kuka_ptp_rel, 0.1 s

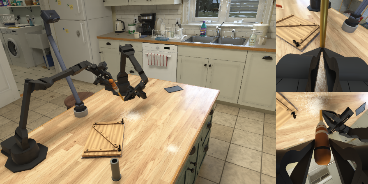R joints 80 23 62 -40 66 86, 272 71 275, 66 37 -65, -17 92 35, 31. L joints 28 14 109 60 74 61, 314 144 126, -42 -72 -56, -87 50 1, 2. Camera 1051 -849 784, -48 76 -44, 86 51 -5

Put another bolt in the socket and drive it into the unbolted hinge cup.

R: GRIP(26.6)
L: GRIP(0.0)
